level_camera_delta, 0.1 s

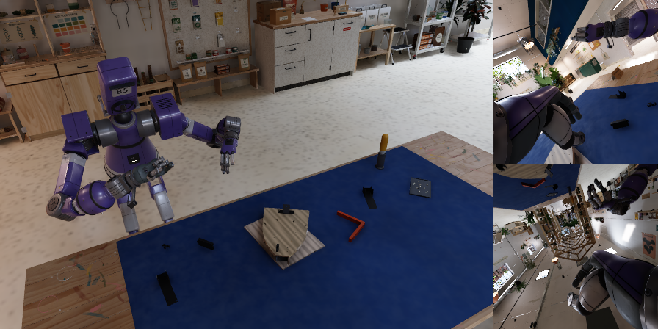R -302 632 987, 62 -60 -51, 67 6 74, 5, tips 17 33 121, 17 62 123, 6 45 62, -10 43 55. L -130 842 1262, -3 91 -42, 7 42 90, 24, tips 15 -27 124, 24 -66 125, 7 -66 125, -10 -40 66. Base. Camera 1104, -3 54 84, 100 5 0

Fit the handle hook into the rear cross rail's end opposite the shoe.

R498530473529503503501t500499500i500501500m500500500r500500500 L500500500500500500499t500501500i499500500m500501500r500500500 B500500500
